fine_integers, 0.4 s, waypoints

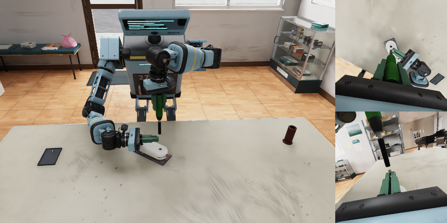R 576 -6 118, 0 100 0, 100 0 -1, 3. L 575 11 287, 1 1 -100, 34 -94 0, 30. Camera 1402 -4 785, -84 5 -54, 6 100 0
57601,-586,11813,-12133,-12035,-11964,277,57477,1086,28698,-30888,-5419,-127,2972

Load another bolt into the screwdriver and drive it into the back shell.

57414,693,12047,-12138,-12054,-12034,30,57441,1048,28783,-30900,-5409,-130,22
